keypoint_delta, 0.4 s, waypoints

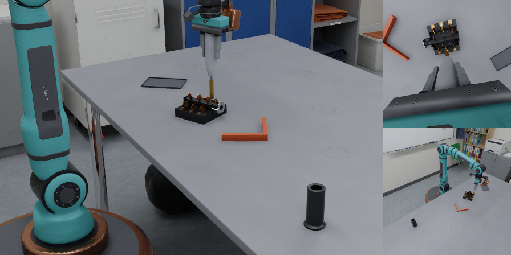R 41 576 1912, -1 100 0, -78 -1 62, 37. Base. Camera 764, -1 40 92, 100 3 0

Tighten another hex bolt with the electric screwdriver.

R502500500472500524530501478
